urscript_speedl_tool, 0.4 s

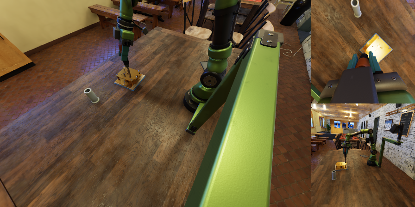R -165 305 491, -30 94 -16, -45 0 89, 34. Camera 534, 0 83 55, 100 0 0

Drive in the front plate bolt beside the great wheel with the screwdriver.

speedl(in_tool([-0.007, 0.003, 0.020, 0.00, 0.00, 0.00]), a=5)
rq_move(255)
